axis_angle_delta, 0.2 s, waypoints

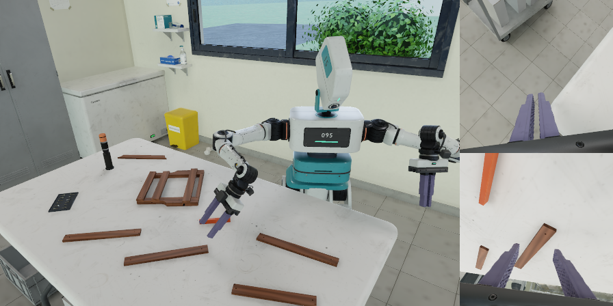R 605 -473 92, 25 -57 -78, 82 56 -15, 66. L 458 329 144, 34 -1 -94, 32 -94 12, 9. Base. Camera 1559 -218 875, -89 -14 -44, -14 99 -4

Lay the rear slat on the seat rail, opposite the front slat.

right position: 2.8 -2.5 -0.9; rotation: -0.14 -0.56 -0.82 18.0
left position: 0.0 0.0 0.0; rotation: -0.09 -0.19 0.98 0.4; gripper: 0.9
base: 0.0 0.0 0.1
